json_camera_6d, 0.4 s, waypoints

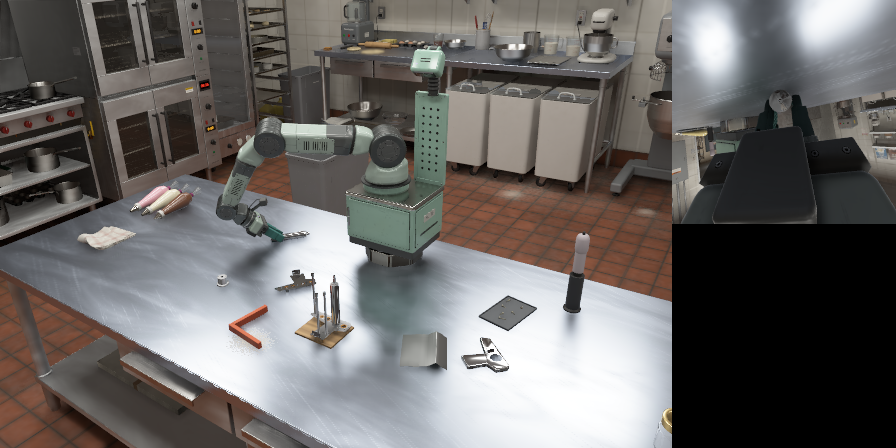R -207 43 2091, 76 46 45, -27 -41 87, 24. Camera 947, -4 -90 -43
{"arm": {"position": [-0.207, 0.043, 2.091], "rotation": [-0.587, 0.787, 0.189, -0.266, -0.407, 0.874], "gripper": 0.024}}

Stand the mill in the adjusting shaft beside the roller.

{"arm": {"position": [-0.213, 0.016, 2.068], "rotation": [-0.631, 0.751, 0.197, -0.244, -0.433, 0.868], "gripper": 0.000}}
